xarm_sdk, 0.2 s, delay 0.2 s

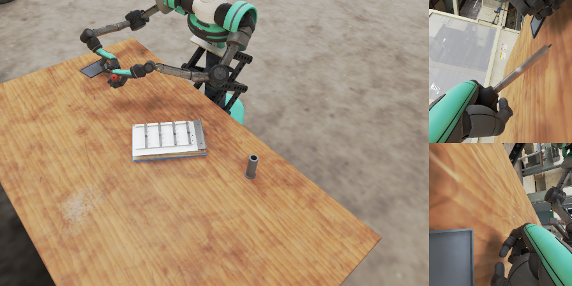R 566 -263 9, 39 39 -83, -69 72 1, 1, tips 18 35 106, 18 60 108, 6 43 74, -10 40 66, -22 39 59. L 689 -96 69, 71 -7 -70, -26 90 -35, 0, tips 35 -64 103, 20 -38 67, 5 -36 67, -9 -32 62, -22 -31 61. Base. Camera 1405 1048 1115, -55 -39 -74, -63 77 6
right.set_servo_cartesian([565.9, -262.7, 9.5, 179.6, 33.6, -136.3])
right.set_gripper_position(13)
right.move_thumb(17.5, 35.0, 106.2)
right.move_index(18.4, 59.5, 107.6)
right.move_middle(6.3, 43.3, 74.3)
right.move_ring(-10.1, 40.1, 65.9)
right.move_little(-21.6, 39.1, 59.4)
left.set_servo_cartesian([688.8, -96.3, 68.7, -153.4, 38.2, -146.4])
left.set_gripper_position(0)
left.move_thumb(35.2, -64.1, 102.7)
left.move_index(20.1, -37.9, 67.2)
left.move_middle(5.4, -36.3, 67.3)
left.move_ring(-9.2, -32.4, 62.5)
left.move_little(-21.7, -31.1, 60.6)
base.move(0.0, 0.0, 0.0)

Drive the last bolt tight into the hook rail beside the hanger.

right.set_servo_cartesian([562.6, -266.3, 18.8, 179.6, 33.6, -136.3])
right.set_gripper_position(11)
right.move_thumb(17.6, 35.5, 106.3)
right.move_index(18.3, 59.7, 107.6)
right.move_middle(6.3, 43.3, 74.4)
right.move_ring(-10.1, 40.1, 66.0)
right.move_little(-21.5, 39.1, 59.4)
left.set_servo_cartesian([675.6, -7.6, 96.7, -161.0, 47.6, -145.2])
left.move_thumb(34.7, -65.3, 102.1)
left.move_index(20.4, -45.9, 56.2)
left.move_middle(5.1, -46.5, 59.7)
left.move_ring(-11.2, -43.4, 57.5)
left.move_little(-21.2, -39.1, 47.9)
base.move(0.1, 0.0, 0.0)
